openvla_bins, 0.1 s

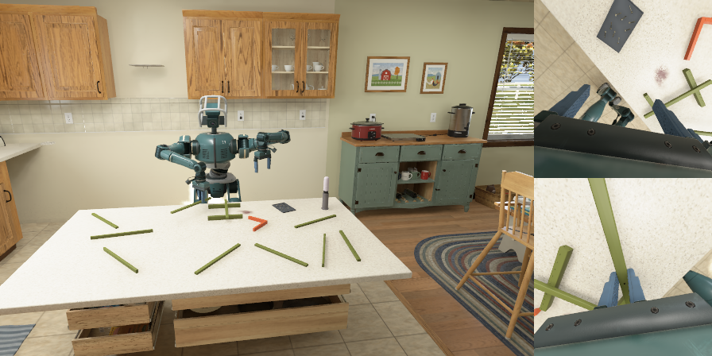R -407 136 2068, 0 96 28, -80 -17 57, 17. L -28 -59 2153, 0 96 29, -66 22 -72, 110. Base. Camera 1568, 0 -96 -29

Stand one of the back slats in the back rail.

143 124 137 128 99 119 1 128 128 128 128 128 128 255 128 128 128
